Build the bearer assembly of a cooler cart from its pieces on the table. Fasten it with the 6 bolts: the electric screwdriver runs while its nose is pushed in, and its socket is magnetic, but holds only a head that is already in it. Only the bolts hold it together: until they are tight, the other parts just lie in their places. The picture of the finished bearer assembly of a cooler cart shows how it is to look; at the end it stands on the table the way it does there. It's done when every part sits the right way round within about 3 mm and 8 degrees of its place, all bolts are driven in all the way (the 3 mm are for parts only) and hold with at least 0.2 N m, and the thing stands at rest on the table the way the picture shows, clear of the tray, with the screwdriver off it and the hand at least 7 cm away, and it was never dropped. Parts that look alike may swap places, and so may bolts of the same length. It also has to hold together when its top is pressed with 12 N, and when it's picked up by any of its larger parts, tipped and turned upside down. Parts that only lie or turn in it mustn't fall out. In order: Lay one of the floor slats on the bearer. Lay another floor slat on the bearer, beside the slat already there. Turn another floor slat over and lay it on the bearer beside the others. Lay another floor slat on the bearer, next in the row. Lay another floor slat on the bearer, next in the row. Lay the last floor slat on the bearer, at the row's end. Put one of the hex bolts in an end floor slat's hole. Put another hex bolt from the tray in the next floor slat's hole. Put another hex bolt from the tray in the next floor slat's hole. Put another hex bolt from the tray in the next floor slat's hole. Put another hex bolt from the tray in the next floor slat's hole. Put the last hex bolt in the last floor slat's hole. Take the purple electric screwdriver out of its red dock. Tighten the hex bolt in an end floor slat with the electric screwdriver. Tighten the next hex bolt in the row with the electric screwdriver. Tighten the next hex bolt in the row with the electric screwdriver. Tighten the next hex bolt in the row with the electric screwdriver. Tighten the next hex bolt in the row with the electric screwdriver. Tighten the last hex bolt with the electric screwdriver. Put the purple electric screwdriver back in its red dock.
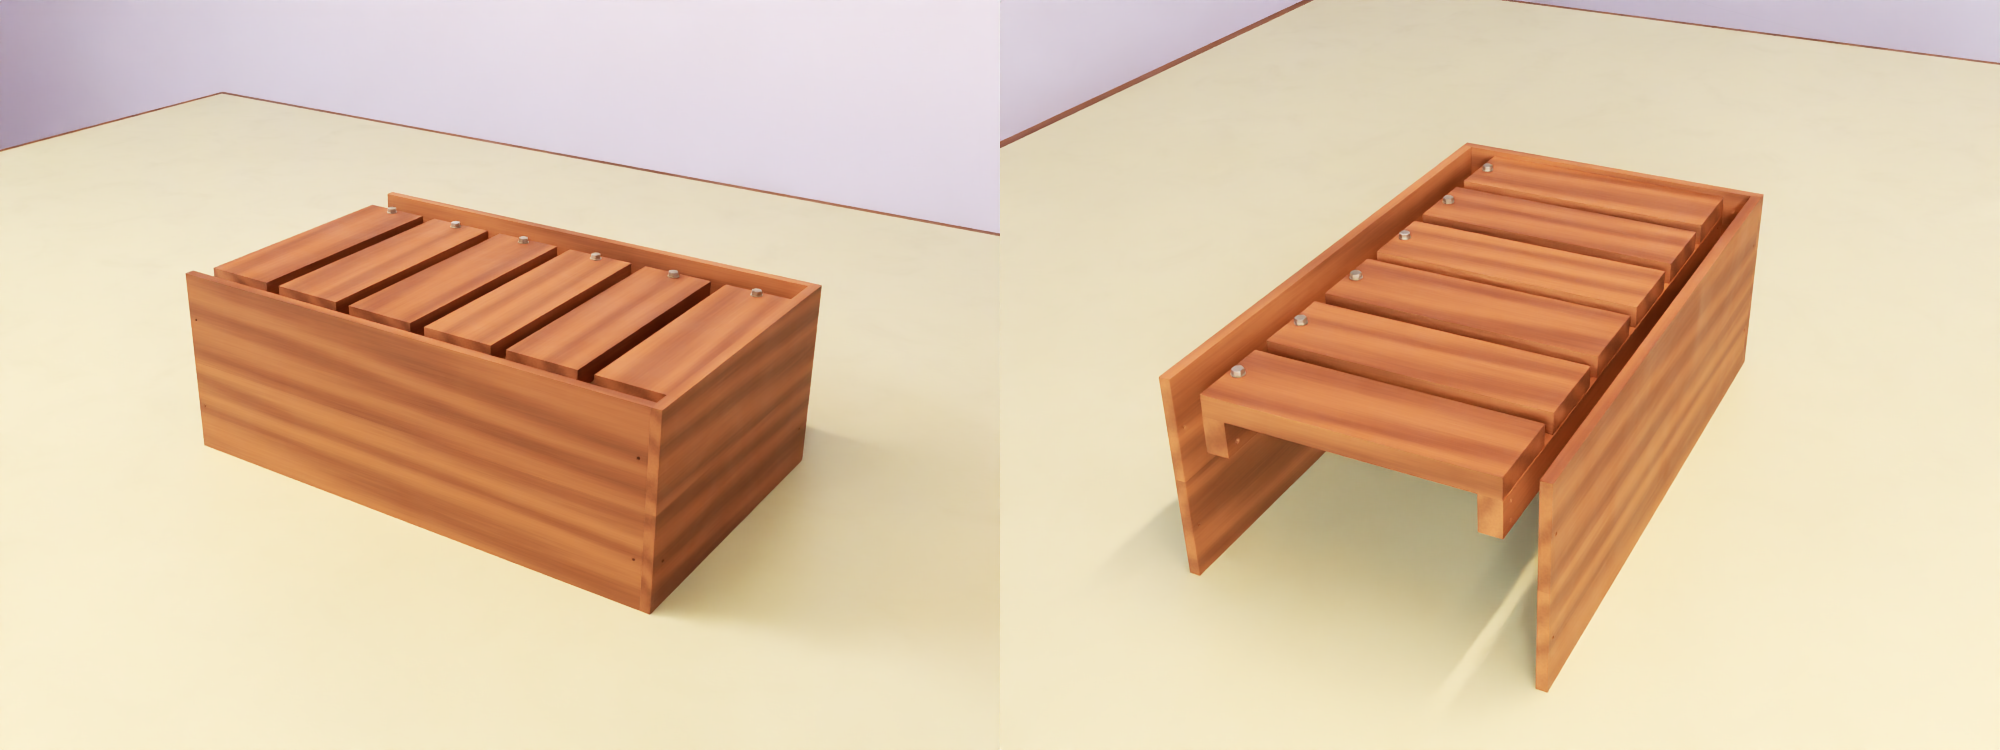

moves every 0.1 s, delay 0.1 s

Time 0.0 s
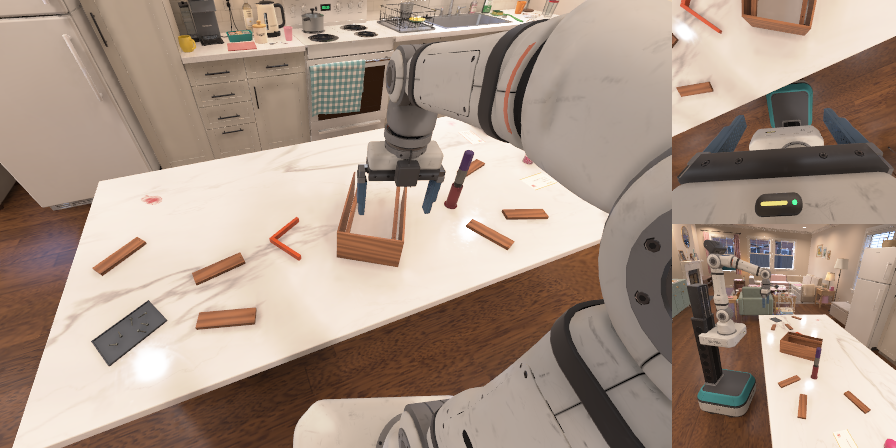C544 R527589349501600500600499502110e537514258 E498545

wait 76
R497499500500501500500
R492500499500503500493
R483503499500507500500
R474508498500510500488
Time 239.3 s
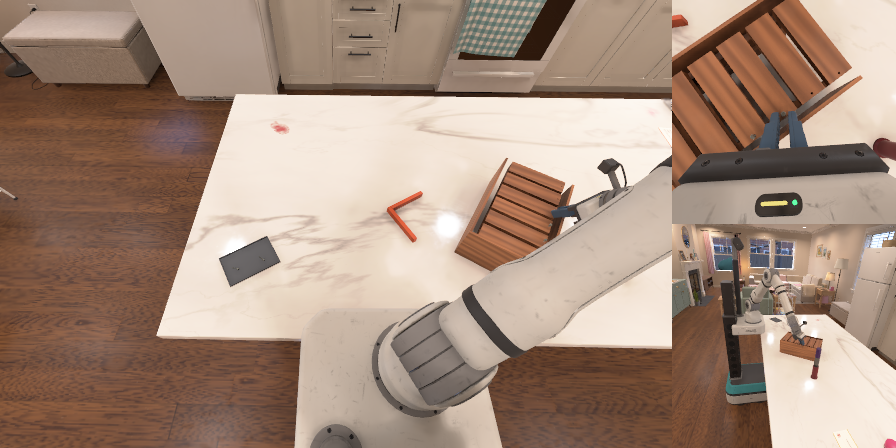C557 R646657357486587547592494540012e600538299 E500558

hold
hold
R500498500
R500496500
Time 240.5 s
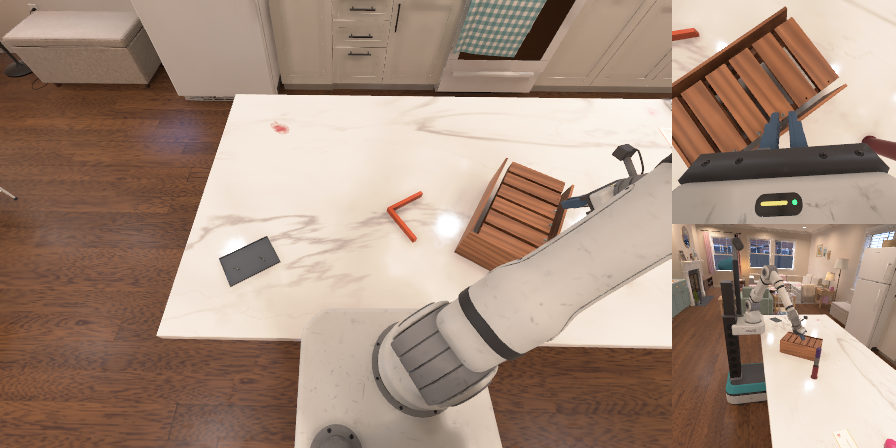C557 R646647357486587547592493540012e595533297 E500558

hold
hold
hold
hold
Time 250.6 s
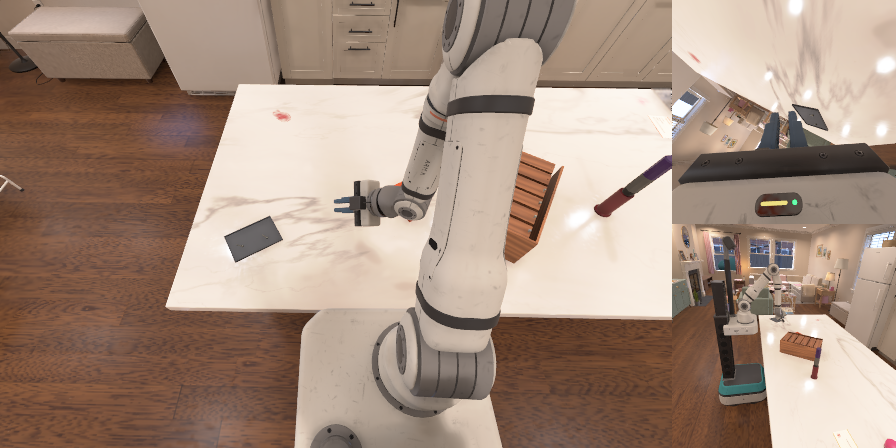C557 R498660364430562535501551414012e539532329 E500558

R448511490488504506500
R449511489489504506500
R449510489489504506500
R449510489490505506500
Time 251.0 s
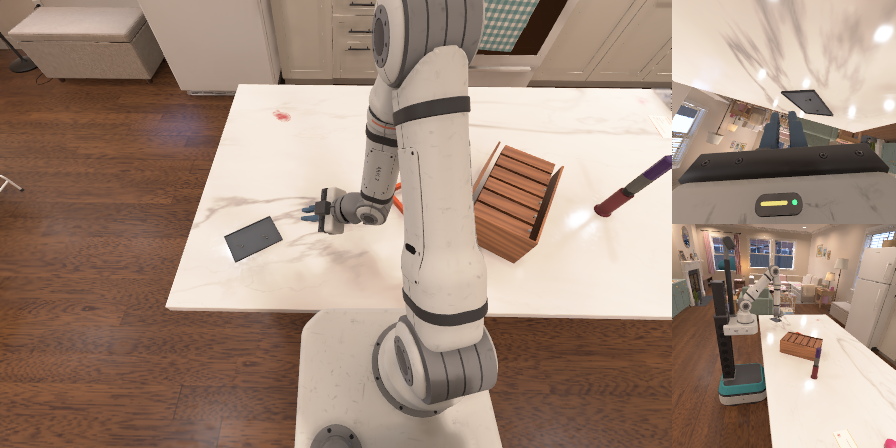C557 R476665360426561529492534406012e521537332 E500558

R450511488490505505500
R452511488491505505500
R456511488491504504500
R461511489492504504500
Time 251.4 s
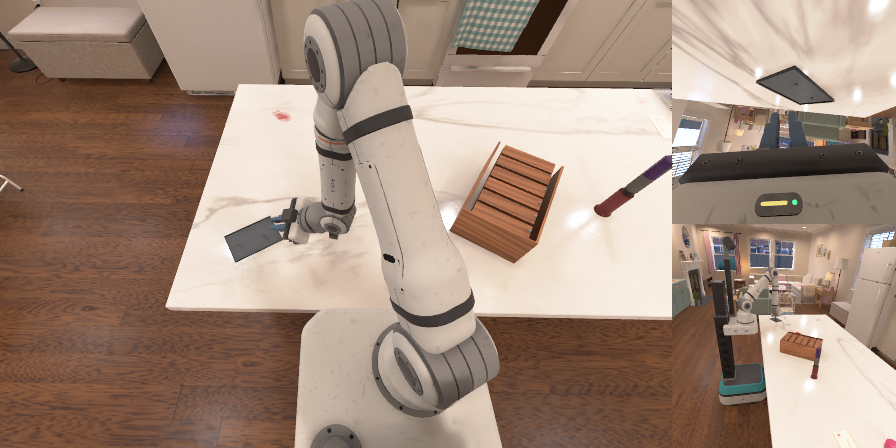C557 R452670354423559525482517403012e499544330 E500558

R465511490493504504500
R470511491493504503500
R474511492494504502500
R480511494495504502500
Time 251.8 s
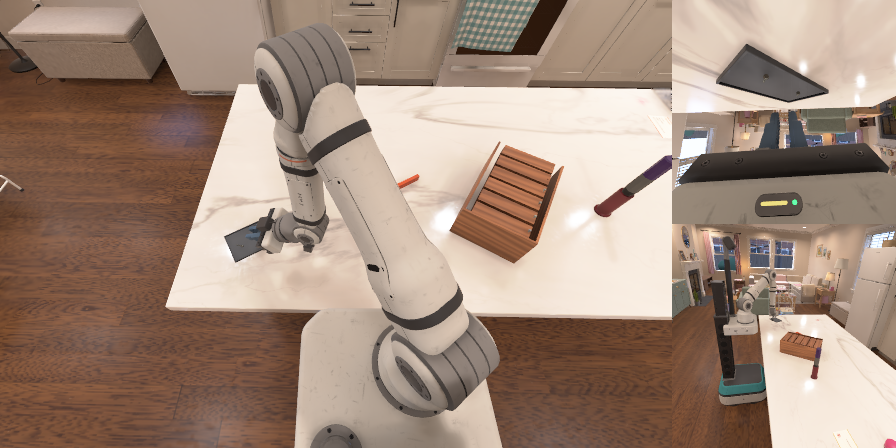C557 R439675351422558523476507403012e490548328 E500558

R484512495496503502500
R490511496497502501500
R494510497498501501500
R497507498
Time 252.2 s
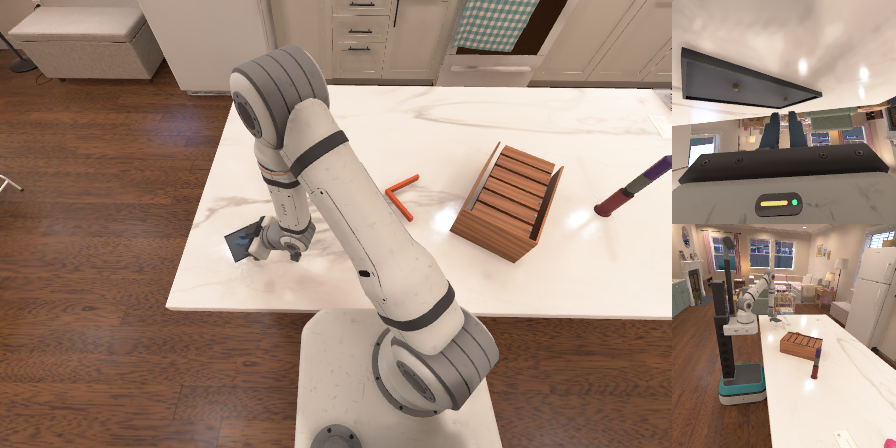C557 R432680348422558523472500404012e483553327 E500558

R499504499499501500500
R500501500
R500500500500500500500
hold
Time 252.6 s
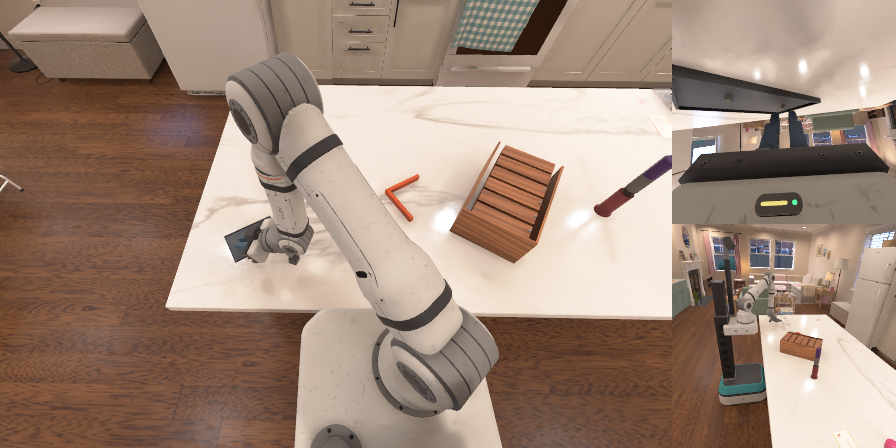C557 R431682348422558523471498404012e481555328 E500558

hold
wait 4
R500501500
R500503500
R500505500
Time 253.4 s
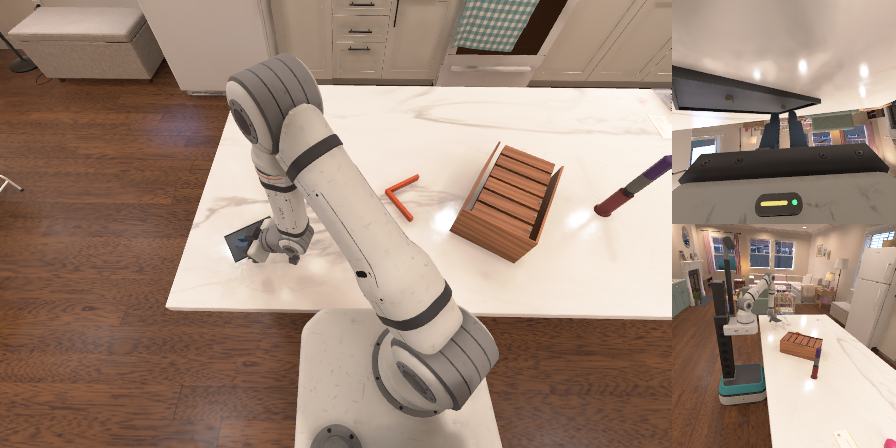C557 R431683348421557523471499404012e481556328 E500558

R500505500
R500505499
R501504499500500500488
R500503500
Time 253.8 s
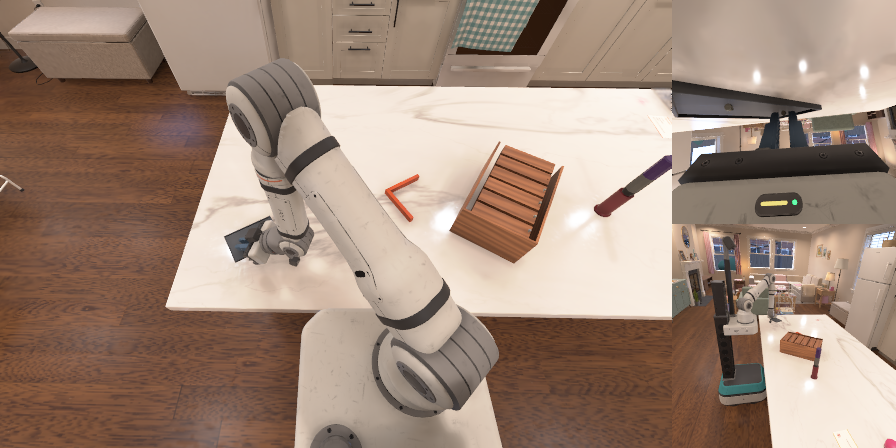C557 R431684348421557523471499404012e480558329 E500558

R500500500
hold
hold
hold
hold
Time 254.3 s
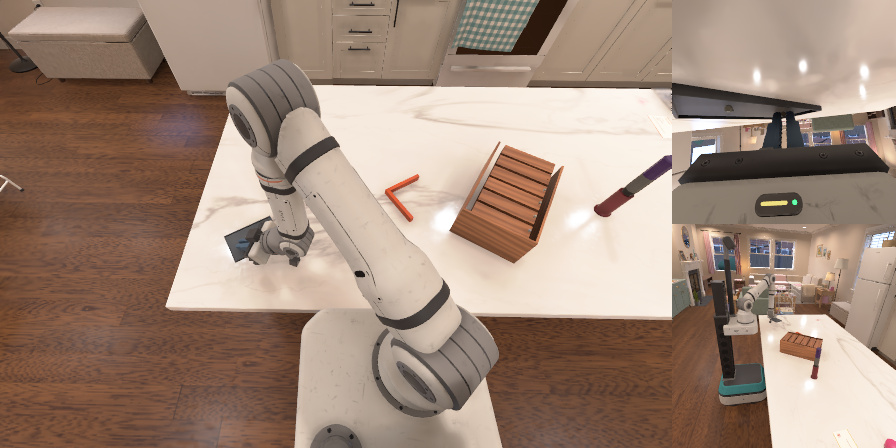C557 R431684348421557523471499404006e480558329 E500558

hold
R500498500
R500496500
R504492500500499499500
R509488501499497498500
R518483503499494496500
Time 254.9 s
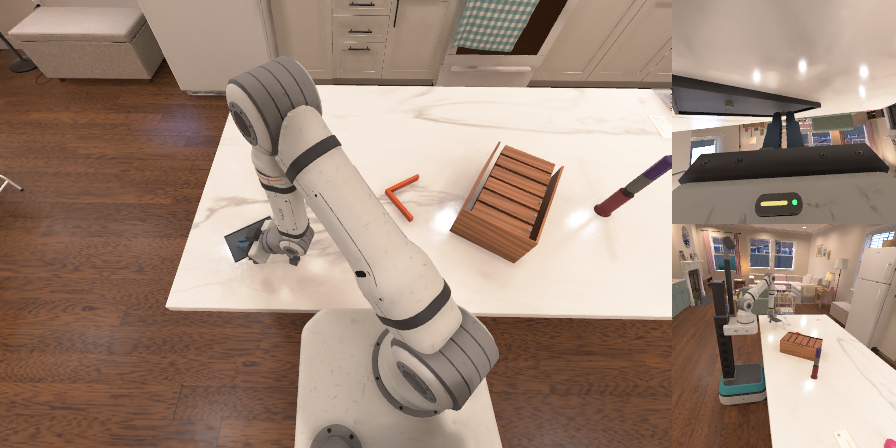C557 R432682348422558522472499404006e483554329 E500558

R527480505499492495500
R537479507498490493500
R544481508498488491500
R550484509499486490500
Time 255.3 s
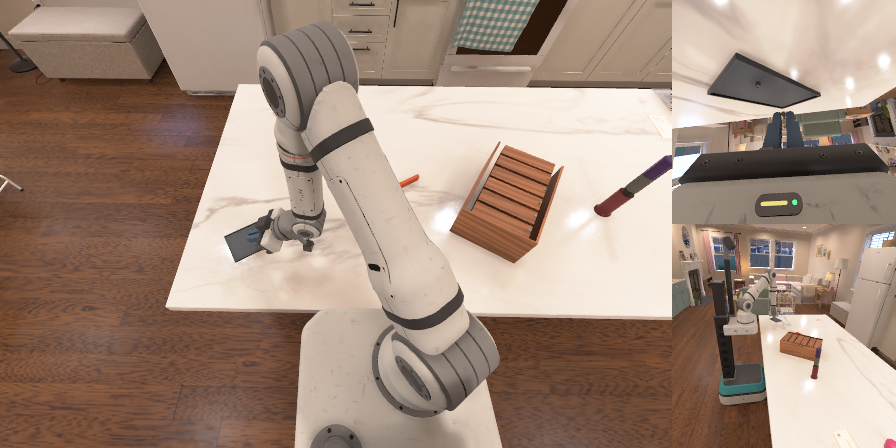C557 R442675350424564513482499402006e494546329 E500558

R552487509499486490500
R552489510500486490500
R552489510500486490500
R553490509500486489500
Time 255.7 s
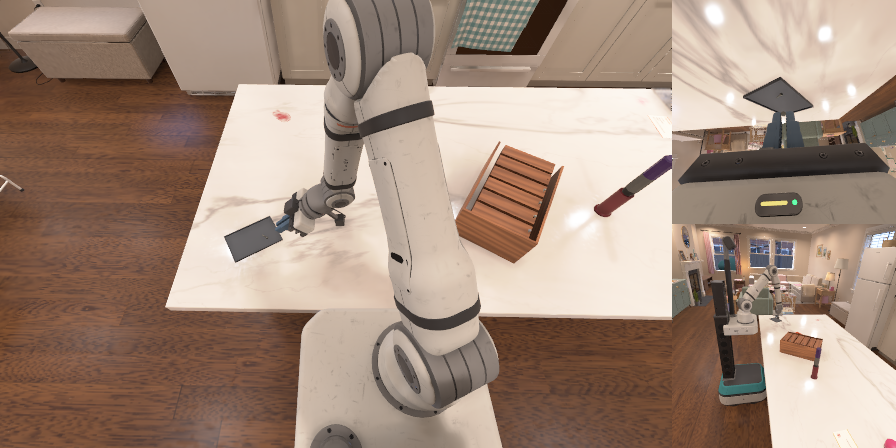C557 R466668354434575497504499400006e516535328 E500558

R553490509501486489500
R552491510502486490500
R552491510502486490500
R553491509503486490500
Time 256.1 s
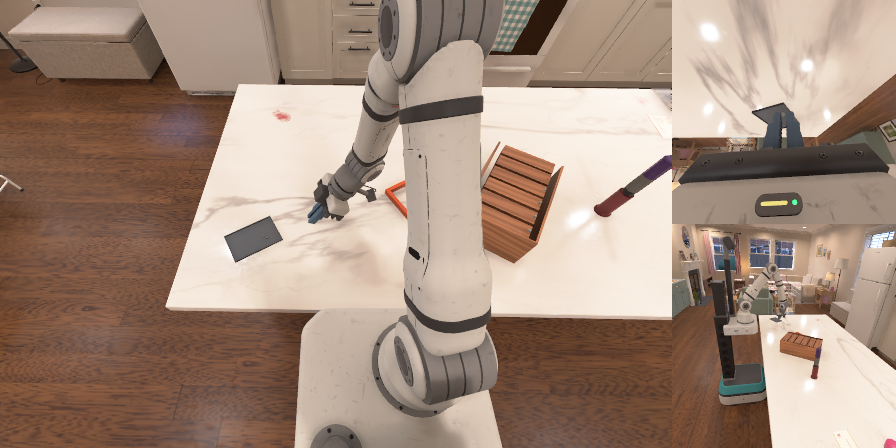C557 R486665357446583487522499402006e525531326 E500558

R553492509503486490500
R553492509503486490500
R553492510504486490500
R553492509505486490500
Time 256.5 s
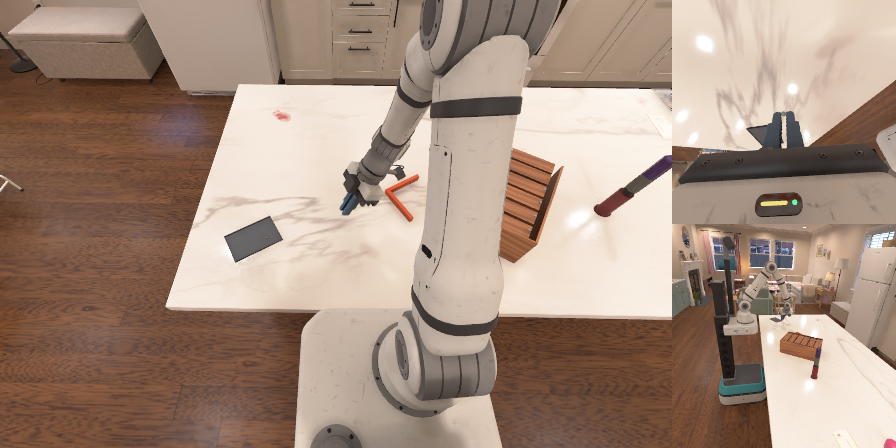C557 R511660362463591482543499410006e536527323 E500558

R552492509505486491500
R552493509505486491500
R553493510505486491500
R553493510506486491500
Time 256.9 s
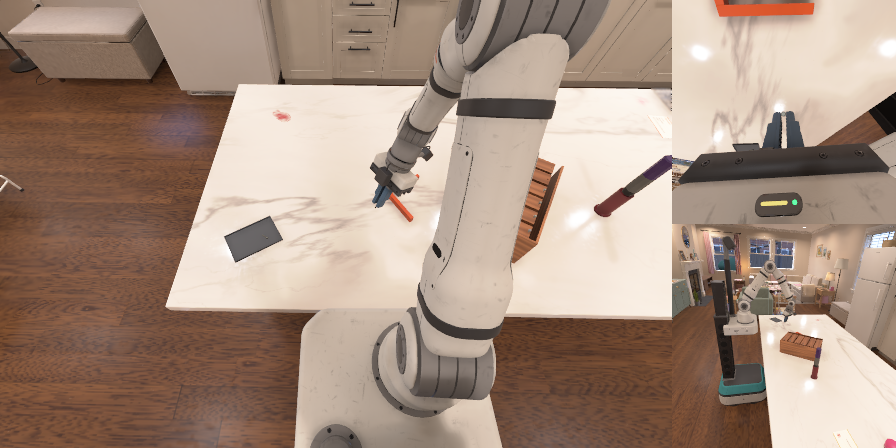C557 R531658365476596483558500419006e541526320 E500558

R553493509507486492500
R553494509507486493500
R553494509507486493500
R553494510507486493500
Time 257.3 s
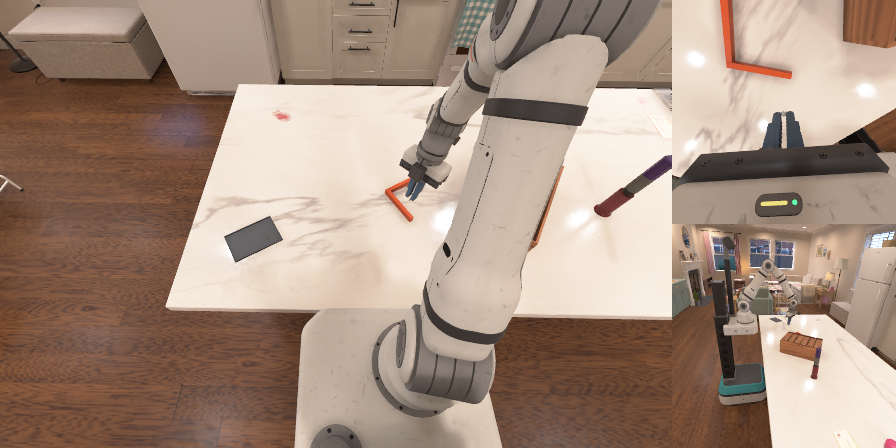C557 R553655369490599489573500432006e548524317 E500558

R553493510508486493500
R553493509508486494500
R553494509509486494500
R553495510509486495500
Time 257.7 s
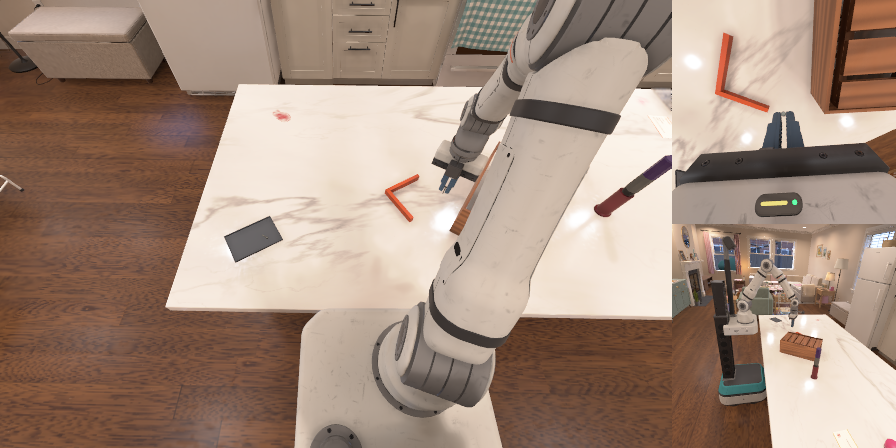C557 R576652373500600499585500448006e556524314 E500558

R553495510509486495500
R554495509509486496500
R553496509509486496500
R553496509510487497500
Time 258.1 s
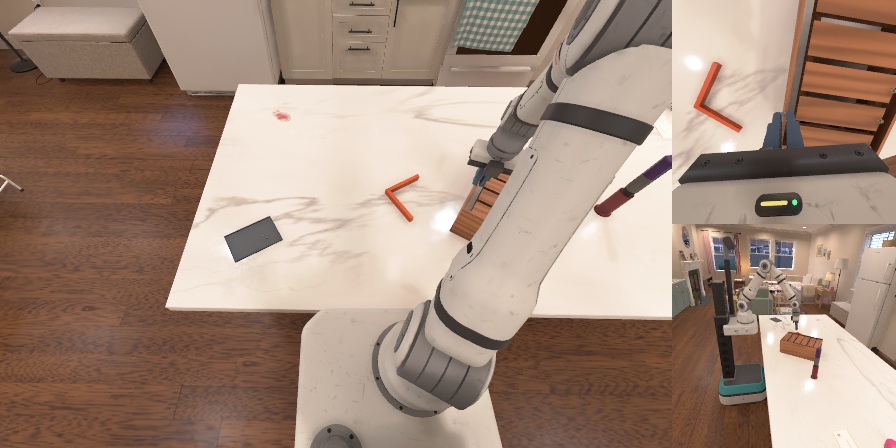C557 R599650377505599513594500467006e565525312 E500558

R553497509510487497500
R553497508509487498500
R550498508509487498500
R547498508509488499500
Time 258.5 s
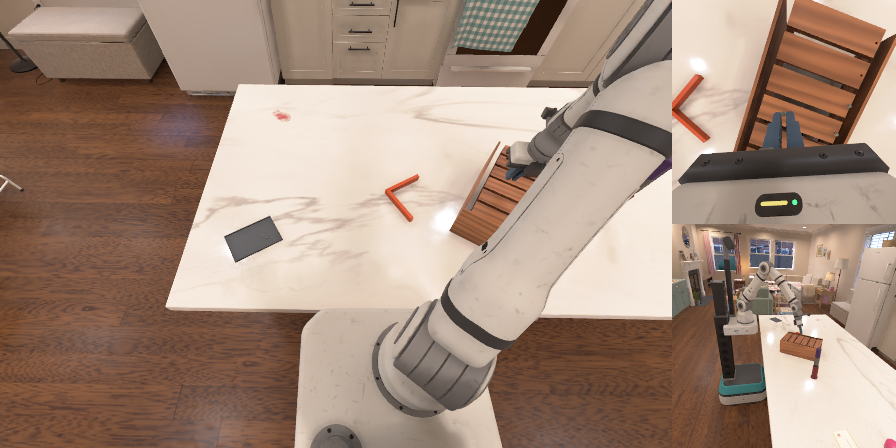C557 R624648381504596529599500488006e579530311 E500558

R543499508508489499500
R539501507507490500500
R534502506507491500500
R529503505506492500500
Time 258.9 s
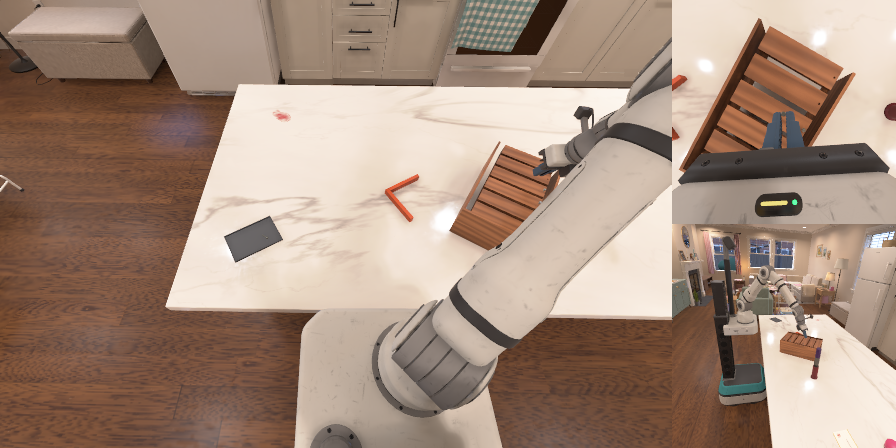C557 R640648384499592539600500502006e588536311 E500558

R525505504505493500500
R520507503504495500500
R515509502503496500500
R509509502502497500500
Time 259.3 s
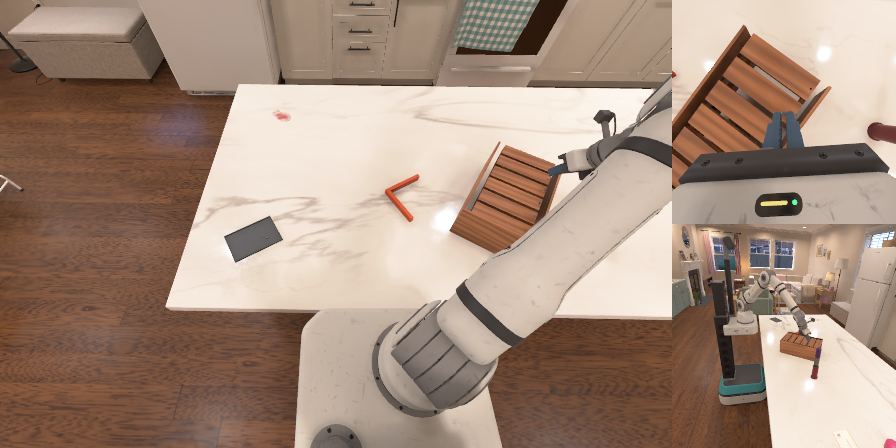C557 R651650386494589546599500513006e596543312 E500558

R505509501
R503506500501500500500
R501504500
R500503500
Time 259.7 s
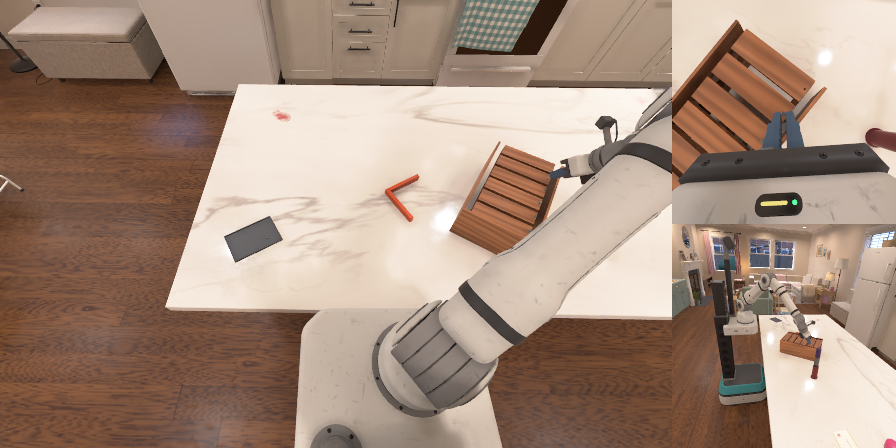C557 R653653386493588547599500515006e599546313 E500558

hold
hold
hold
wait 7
R499502499
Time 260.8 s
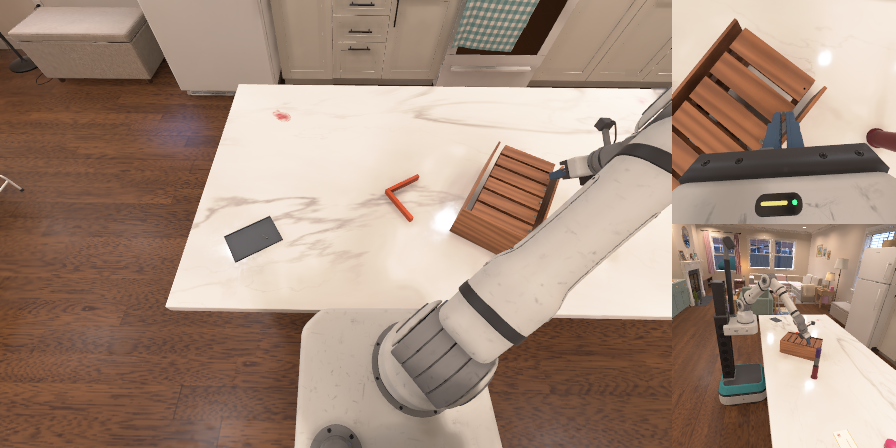C557 R653654386493588548599500515006e600547313 E500558

R499504499
R499504500
R500503500
R500503500
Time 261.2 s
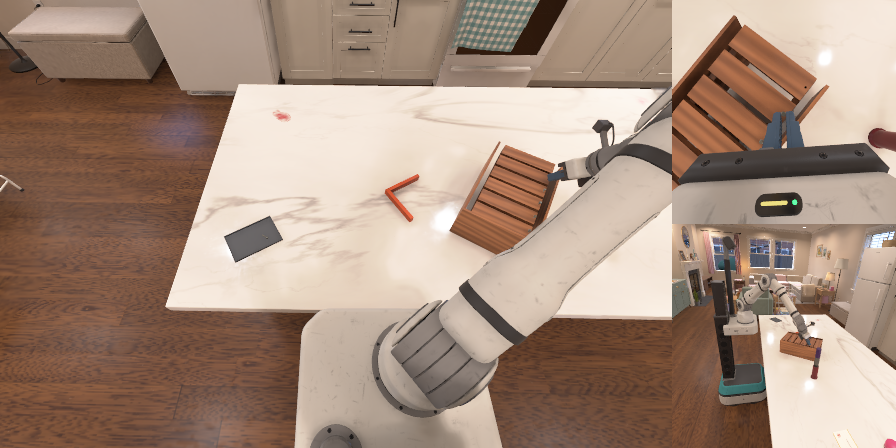C557 R653656386493588548599500515006e600547313 E500558

R500503500
R500503500
hold
hold
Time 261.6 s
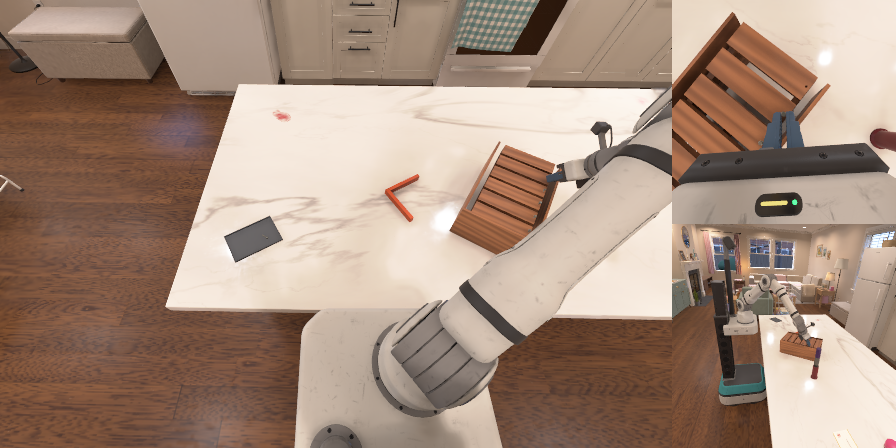C557 R653657386493588548599500515006e600548313 E500558

R500500500
hold
hold
R500500500500500500514
R500500500500500500506
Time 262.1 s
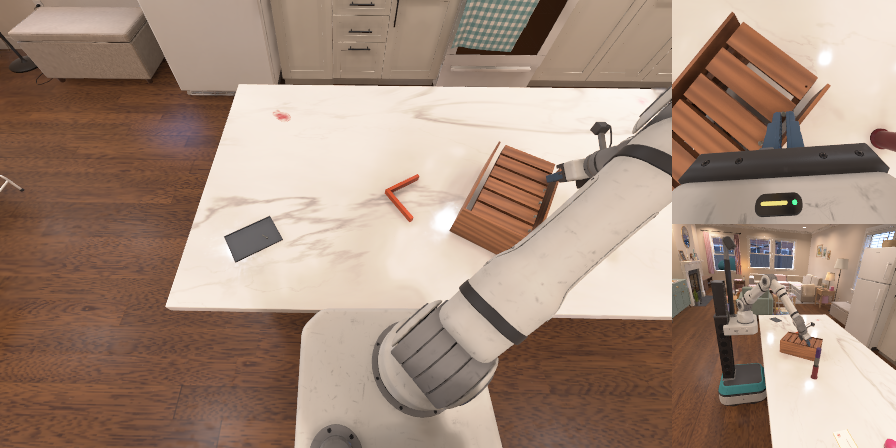C557 R653657386493588548599500515006e601548313 E500558

hold
hold
hold
hold
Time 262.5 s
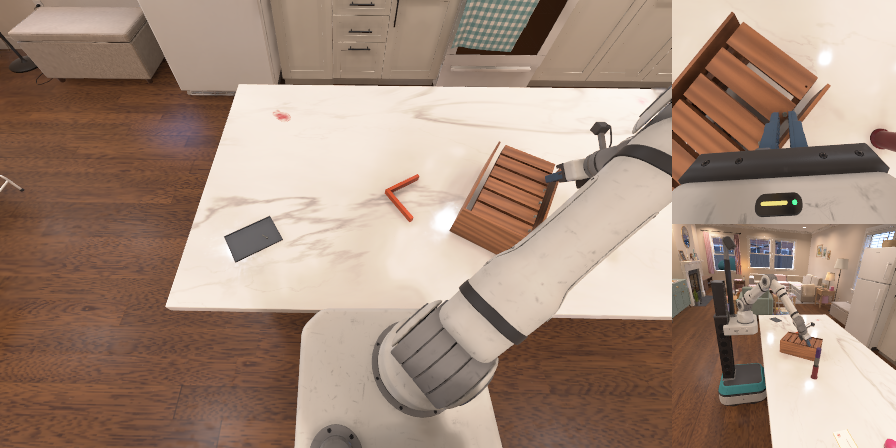C557 R653657386493588548599500515012e601548313 E500558

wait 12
R500498499
R499495500
R494490501501502502500
R488486502501504505500
R479482503502506508500
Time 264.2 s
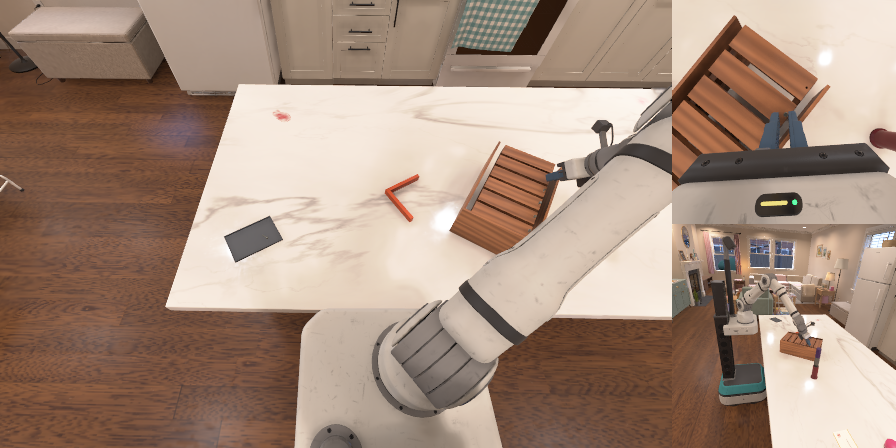C557 R651654386492587548599502513012e599546312 E500558

R469481504502509511500
R458482505502512515500
R450485506502513517500
R447490505501513519500
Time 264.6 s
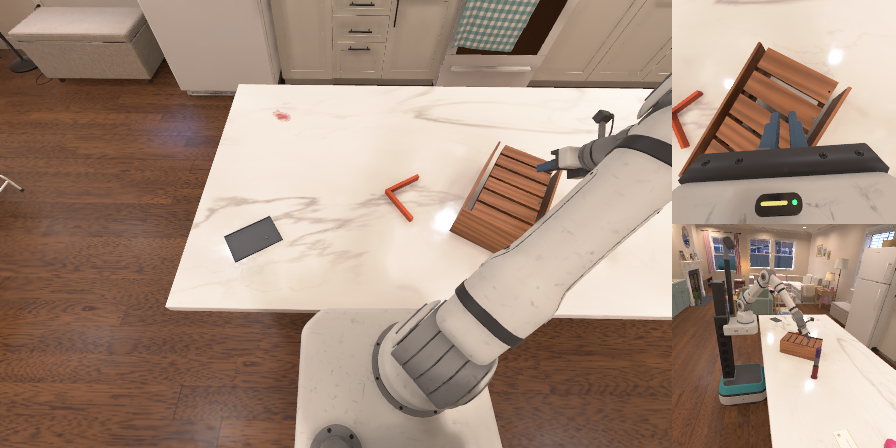C557 R640647388486584552599516501012e593540311 E500558

R446493503500514520500
R445495502499514521500
R444496502498513521500
R446498501497512520500
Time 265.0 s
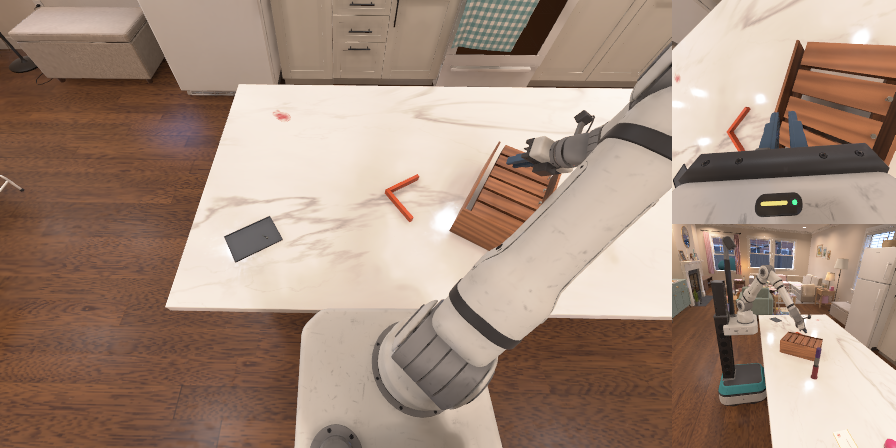C557 R614644390472577557586546479012e583532310 E500558

R447500499497512519500
R449500498497511519500
R452500497496510518500
R456501498495509516500
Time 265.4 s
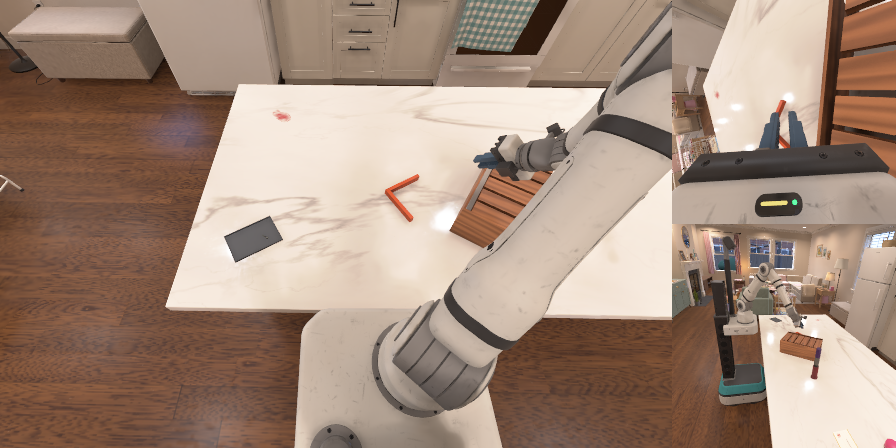C557 R592644390461571559565566463012e577529311 E500558

R458502497495509515500
R461502497495508514500
R463502497495507514500
R464502496495507513500
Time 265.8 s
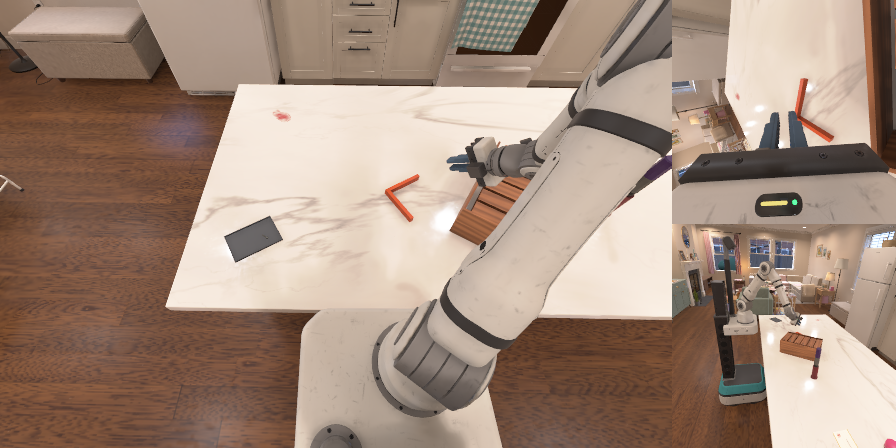C557 R575644389454566559544575450012e572528313 E500558

R465503495495506512500
R465504494495506511500
R465505495494506511500
R463505495493506512500
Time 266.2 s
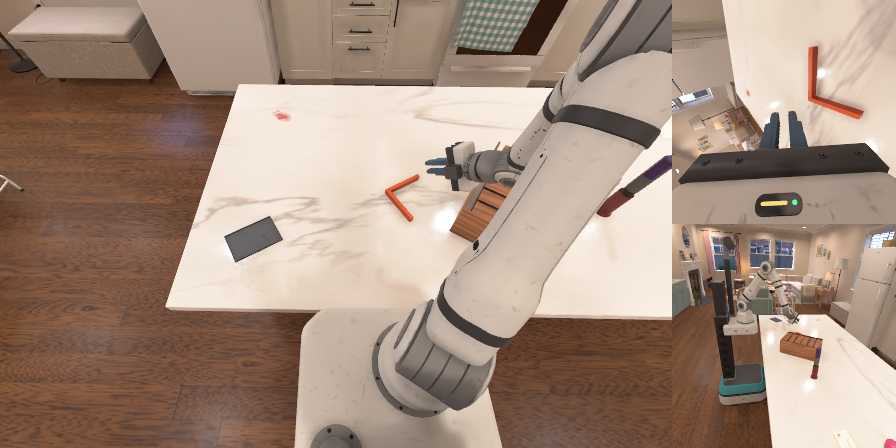C557 R559646387449562559526577441012e567527315 E500558

R462505494493506512500
R460505493492506512500
R458506492491506512500
R455507491491506513500
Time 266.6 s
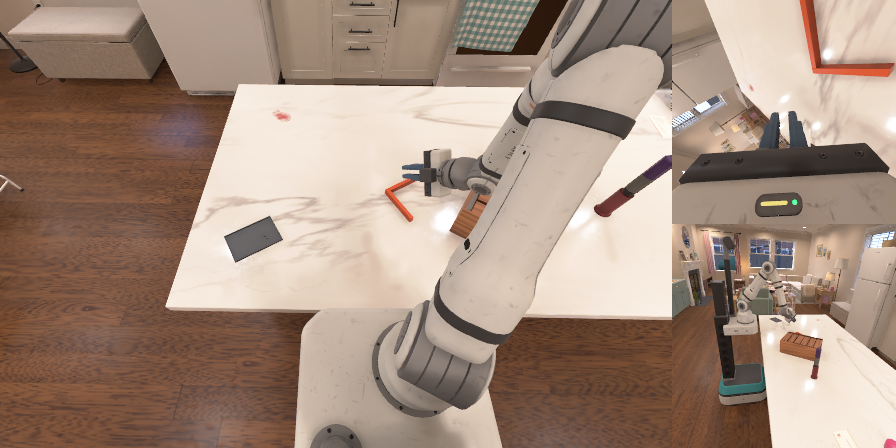C557 R545648385444560557509573432012e563528318 E500558

R453508490490506513500
R450509489489506513500
R448510487488506512500
R447511486488506512500
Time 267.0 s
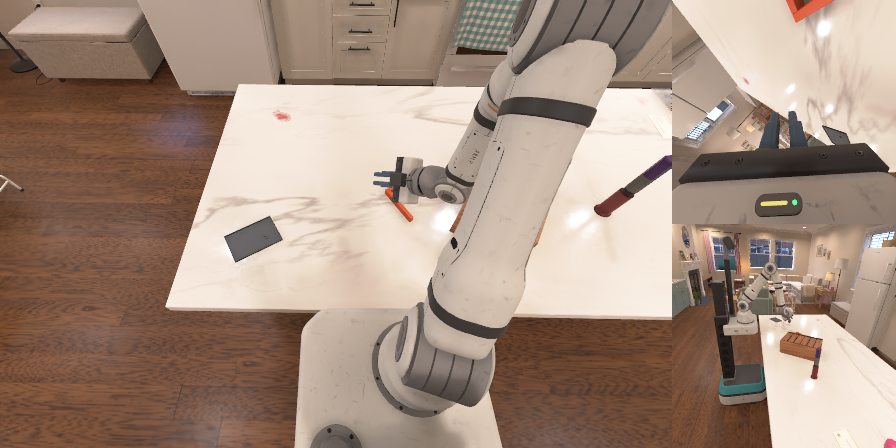C557 R522652380438557553487560421012e551530325 E500558

R448511486488505511500
R448512486488504510500
R448513485488504509500
R448513484489504509500
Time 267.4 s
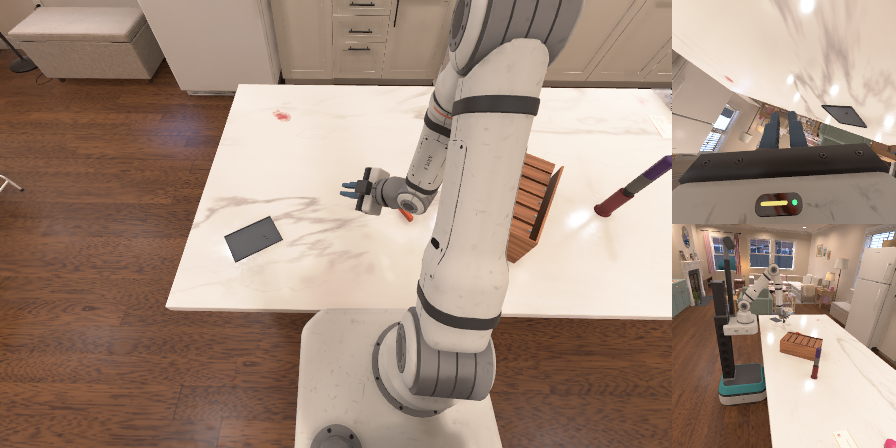C557 R500657374433556548473542413012e537534331 E500558

R448514483489504508500
R450516483489504507500
R451516483490503506500
R454516484491503505500
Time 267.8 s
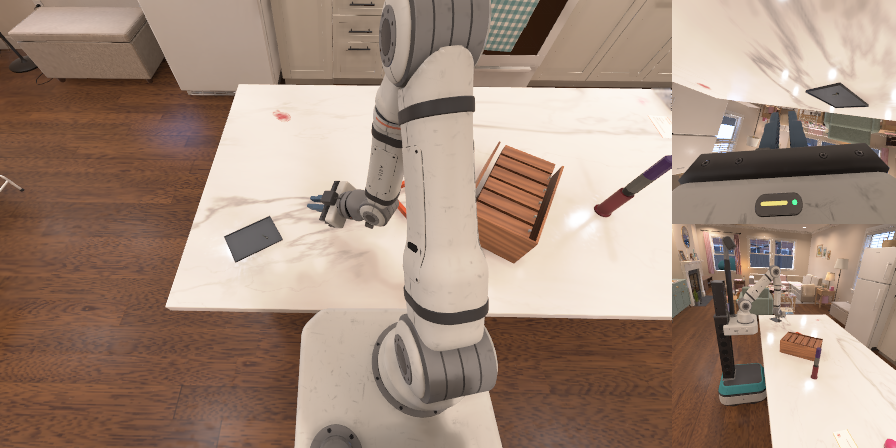C557 R481663368430556544465525410012e523538334 E500558

R457516484491503505500
R462516484492503504500
R466515485493503503500
R470515487494503503500
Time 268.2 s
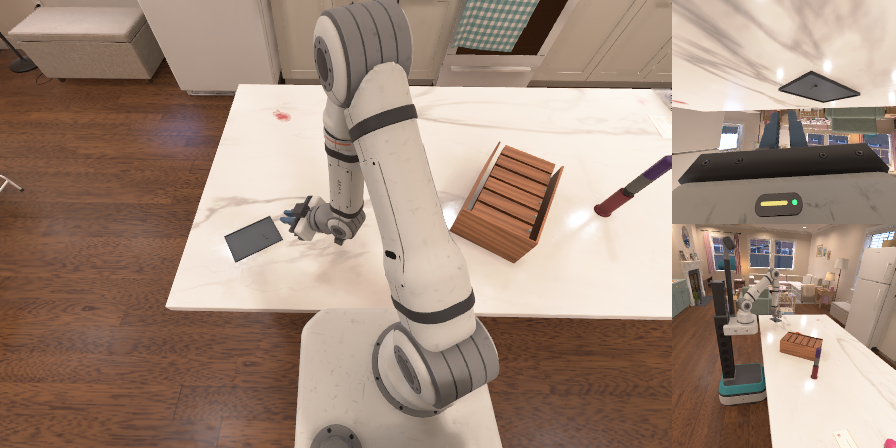C557 R462670361428557539459511409012e506544334 E500558

R475515489495502503500
R481515491496502502500
R486514493496502501500
R490512495497502501500
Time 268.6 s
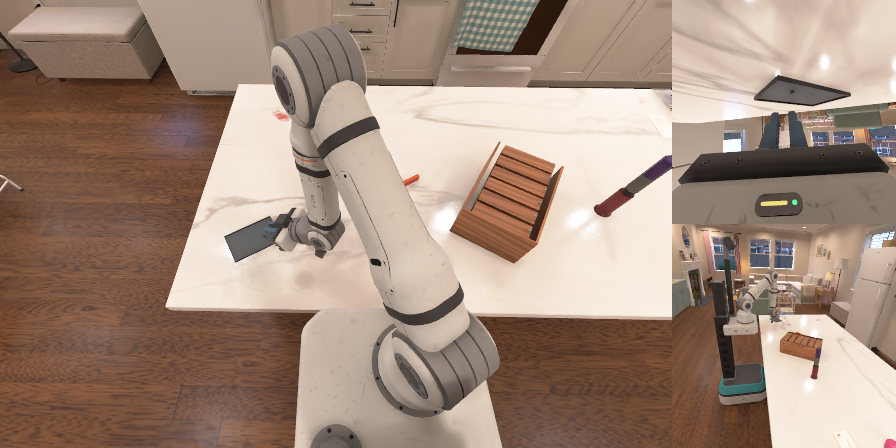C557 R451677356427557538456502410012e494550333 E500558

R494511497
R497507498499501500500
R499504499
R500502500
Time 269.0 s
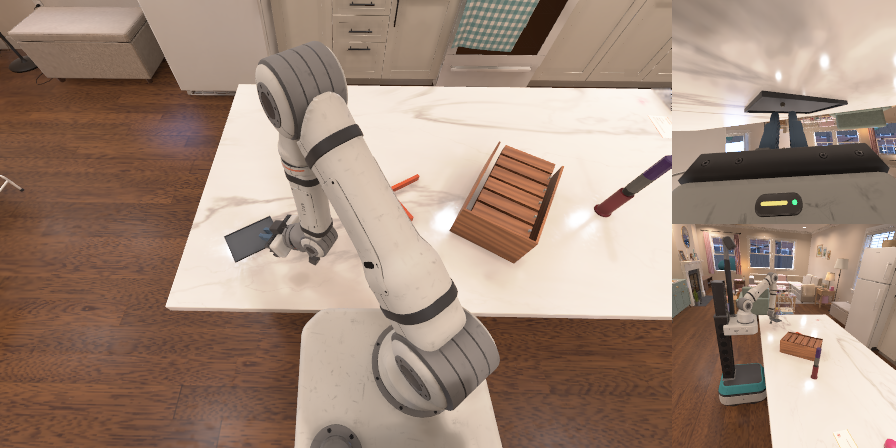C557 R448681355427557538454499411012e489555333 E500558

hold
hold
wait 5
R500501500
R500503500
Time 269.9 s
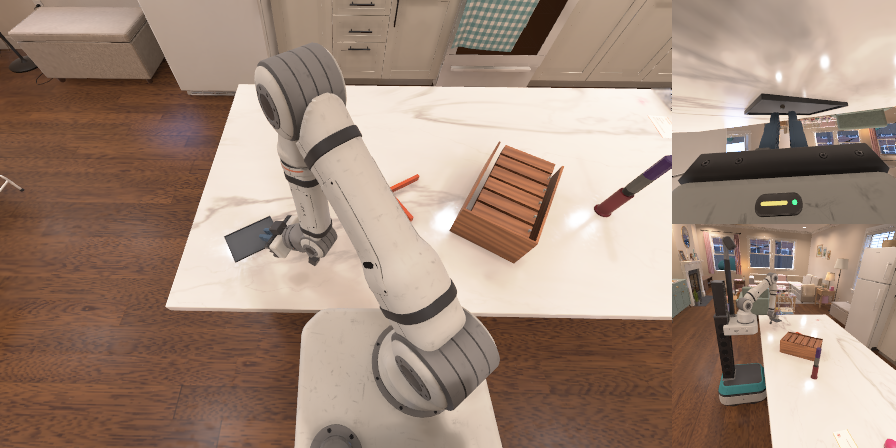C557 R448682355427558538453499412012e489555334 E500558

R500505500
R501506500
R501505500
R500504500500500500488
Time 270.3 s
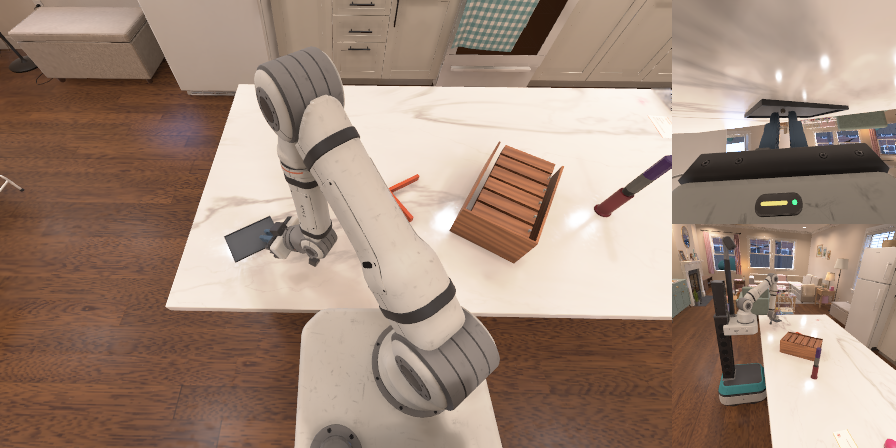C557 R448684355427558538453499412012e488558335 E500558

hold
R500500500
hold
hold
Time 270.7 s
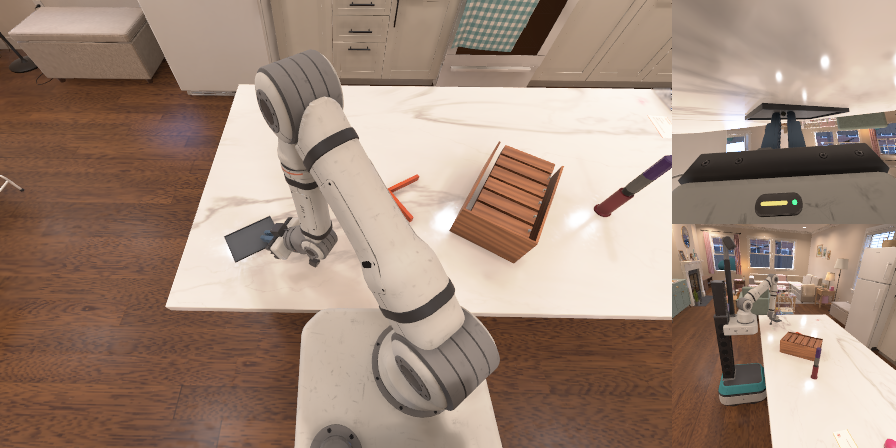C557 R448685355427557537453499411006e488558335 E500558

hold
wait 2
R500498500
R501496500
R505491502501499500500
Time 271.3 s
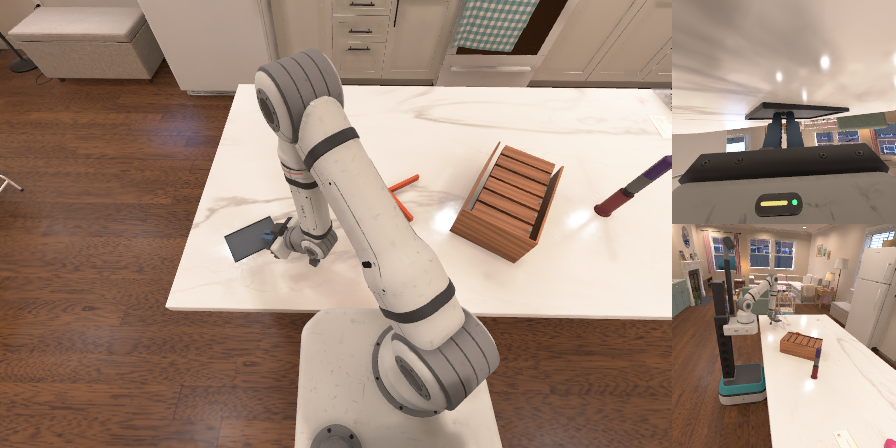C557 R448684355427558538453499412006e488557335 E500558

R510487505502499499500
R518483509503498498500
R526480512505497498500
R536480517506497497500
